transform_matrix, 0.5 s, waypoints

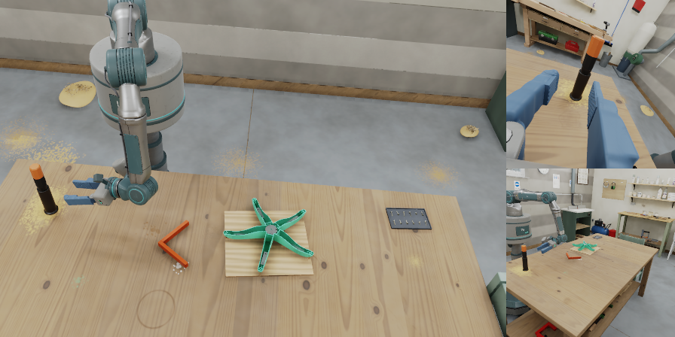R 514 -92 157, -20 -95 -25, -98 18 9, 52. Base. Camera 1512 493 1283, -71 -1 -70, -7 100 6
matrix: 0.035 -0.979 -0.199 0.514 -0.263 0.183 -0.947 -0.092 0.964 0.085 -0.251 0.157; gripper: 0.052
base: 0.000 0.000 0.000

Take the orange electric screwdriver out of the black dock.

matrix: -0.099 -0.920 -0.380 0.513 -0.239 0.392 -0.888 -0.144 0.966 0.003 -0.259 0.160
